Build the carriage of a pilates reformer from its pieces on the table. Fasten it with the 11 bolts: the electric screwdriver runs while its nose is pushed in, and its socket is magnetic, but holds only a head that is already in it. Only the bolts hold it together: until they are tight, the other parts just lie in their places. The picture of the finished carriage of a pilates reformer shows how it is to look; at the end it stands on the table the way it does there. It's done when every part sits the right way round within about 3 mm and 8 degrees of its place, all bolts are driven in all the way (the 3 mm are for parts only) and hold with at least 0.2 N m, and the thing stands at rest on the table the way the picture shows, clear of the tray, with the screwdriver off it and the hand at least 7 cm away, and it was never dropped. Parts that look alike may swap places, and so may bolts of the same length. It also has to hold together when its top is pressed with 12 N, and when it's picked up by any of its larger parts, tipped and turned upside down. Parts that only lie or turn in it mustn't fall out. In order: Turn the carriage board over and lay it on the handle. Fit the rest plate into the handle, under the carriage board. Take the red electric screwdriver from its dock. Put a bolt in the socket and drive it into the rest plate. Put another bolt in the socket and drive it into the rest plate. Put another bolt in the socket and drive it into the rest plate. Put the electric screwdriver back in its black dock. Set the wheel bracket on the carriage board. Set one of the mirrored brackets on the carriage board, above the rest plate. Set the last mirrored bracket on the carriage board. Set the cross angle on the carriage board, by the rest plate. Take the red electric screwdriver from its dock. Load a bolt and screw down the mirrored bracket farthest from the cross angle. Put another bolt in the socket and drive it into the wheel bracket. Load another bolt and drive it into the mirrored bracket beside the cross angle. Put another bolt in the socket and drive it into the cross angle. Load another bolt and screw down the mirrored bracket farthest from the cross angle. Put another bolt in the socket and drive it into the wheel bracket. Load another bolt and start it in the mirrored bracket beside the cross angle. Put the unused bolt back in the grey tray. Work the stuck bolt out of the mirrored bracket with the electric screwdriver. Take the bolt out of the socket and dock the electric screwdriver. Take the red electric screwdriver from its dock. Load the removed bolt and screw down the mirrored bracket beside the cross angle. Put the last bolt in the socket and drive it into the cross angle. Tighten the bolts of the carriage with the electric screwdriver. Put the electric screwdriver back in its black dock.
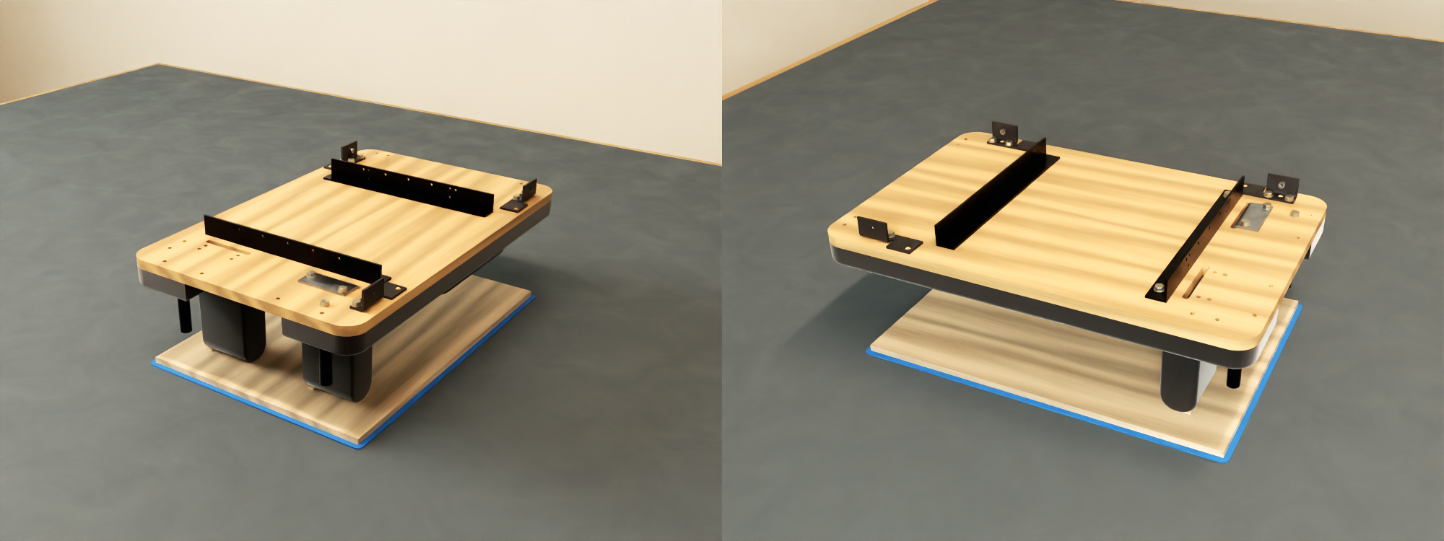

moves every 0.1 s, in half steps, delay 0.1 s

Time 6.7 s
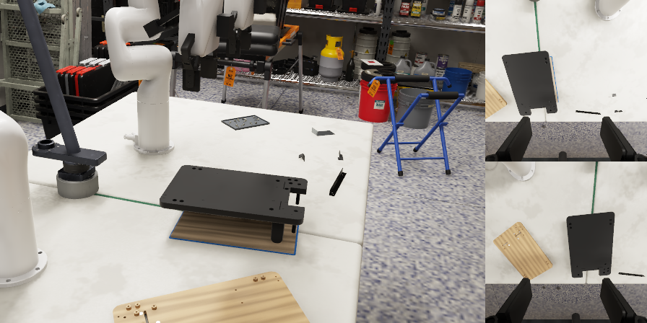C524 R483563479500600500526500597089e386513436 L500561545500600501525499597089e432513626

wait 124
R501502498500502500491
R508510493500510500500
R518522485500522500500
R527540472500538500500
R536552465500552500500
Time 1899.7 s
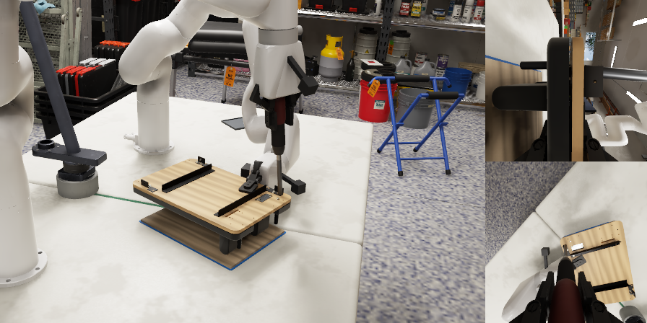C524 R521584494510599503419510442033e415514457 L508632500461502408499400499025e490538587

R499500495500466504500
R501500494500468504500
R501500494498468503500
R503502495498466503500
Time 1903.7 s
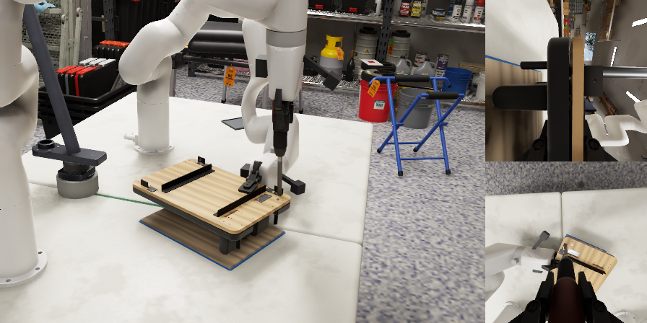C524 R523584491506599508473510404033e418515456 L508632500461501408499400499024e490538587

hold
hold
hold
R498506496496498502500
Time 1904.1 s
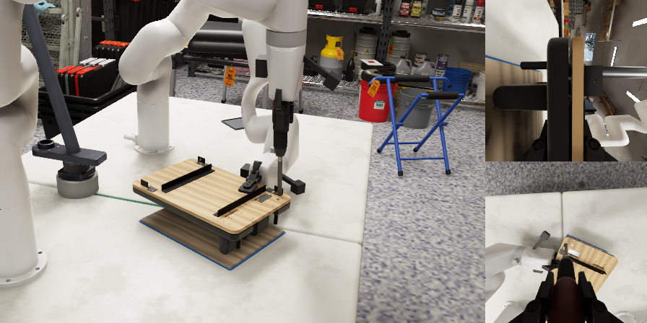C524 R523584491506599509473510404033e417515456 L508632500461501408500400499024e490538587

R499508497496488502500
R500504496496476502500
R501506494499470502500
R504504493499468502500
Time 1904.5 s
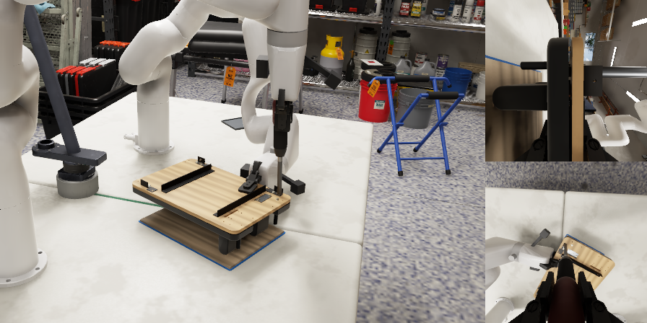C524 R523584491505599509487510401033e418515456 L508632500461502408499400498024e490538587

R502506497496466502500
R502504497496466502500
R503504495496466502500
R505504496496466502500
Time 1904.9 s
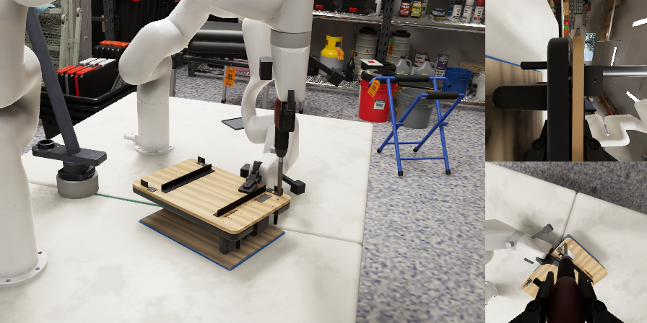C524 R524584491502599510512509401033e420516456 L508632500461501408499400499024e490538587

R505504496496466502500
R505504496497468501500
R505506496496468502500
R505504496495466501500
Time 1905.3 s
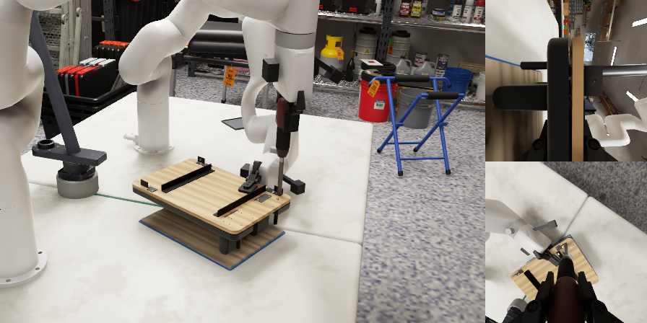C524 R526583491500599510535510407033e423517456 L508632500461501408499400499024e490538587

R506504494496466502500
R505502496496466500500
R505504496496468500500
R506504497497468501500
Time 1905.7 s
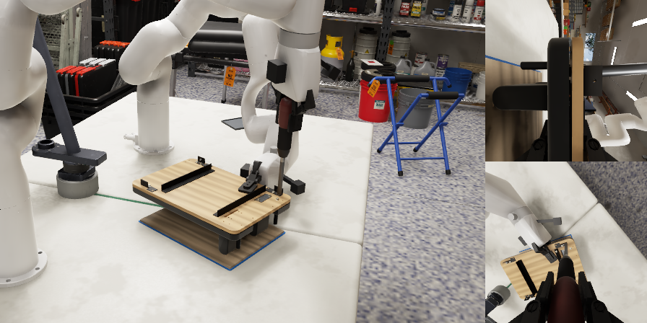C524 R527584491497599510559509420033e425518456 L508632500461501408499400499024e490538587

R506504494497466501500
R505502499496466500500
R506504497497468501500
R506504497499468502500
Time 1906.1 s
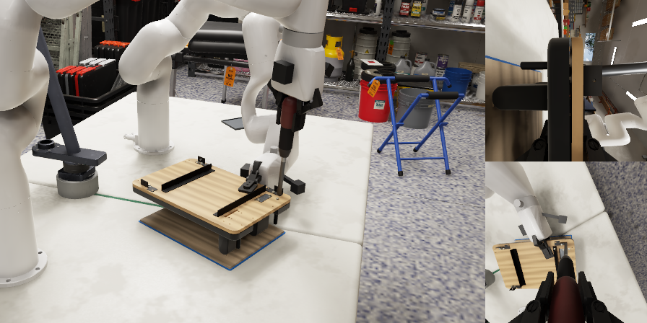C524 R528584491495600509575509435033e428519456 L508632500461501408499400499024e490538587

R505502496497468501500
R504504500496466500500
R504504498497466498500
R505504499498468499500
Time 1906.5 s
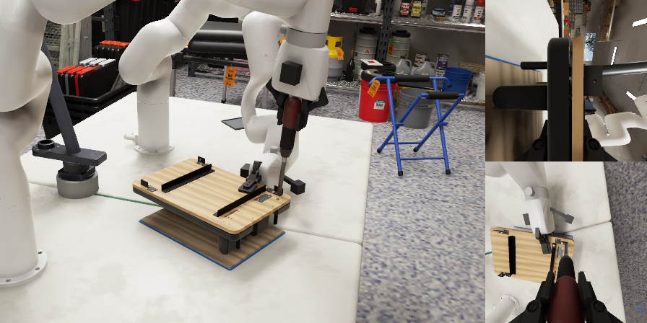C524 R528584492493599508590509458033e430520456 L508632500461501408499400499024e490538587

R505504499497468498500
R506502501496466500500
R505504499497466501500
R505504499498468499500
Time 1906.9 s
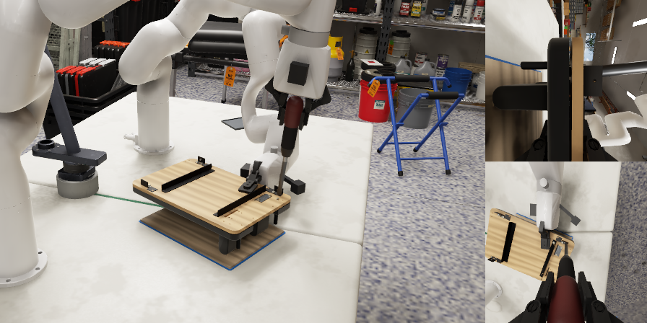C524 R529583492492600505597509478033e433521456 L508632500462501408499400499024e490538587

R505502499498468499500
R504502500497468498500
R504502500497478498500
hold
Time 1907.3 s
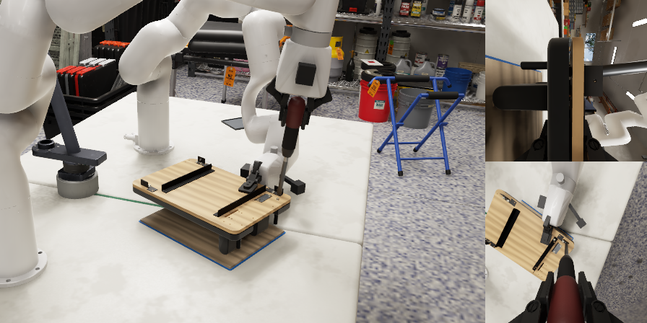C524 R530583493492600503600508499033e434522456 L508632500461501408500400499024e490538587

hold
R503504495
hold
hold
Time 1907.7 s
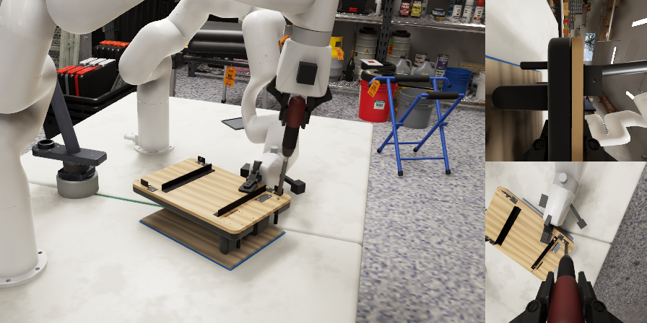C524 R530583493492600504600508499033e434522456 L508632500461501408500400499025e490538587

hold
hold
R504504498498496499500
R503502499498484499500
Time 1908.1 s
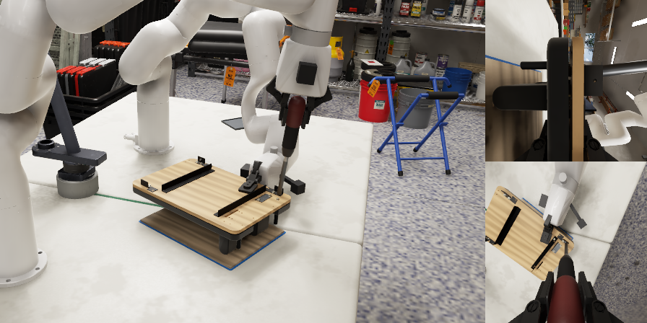C524 R530583493491600504600509500033e434522456 L508632500461501408499400499024e490538587

R502502501498472499500
R504504500498468499500
R503500502498468499500
R502502504497466498500
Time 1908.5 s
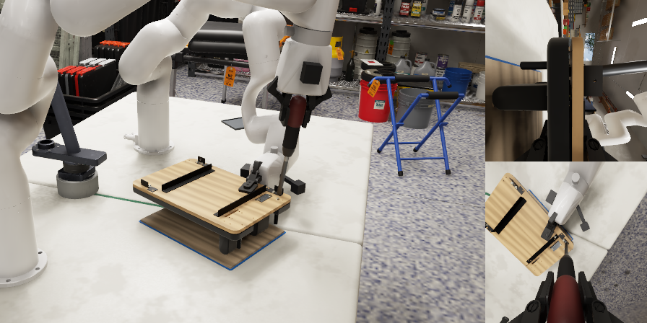C524 R530583494491600501596509525033e435523456 L508632500461501408499400499024e490538587

R503502502498466499500
R502502501498466496500
R502504501498468499500
R502502504498468499500
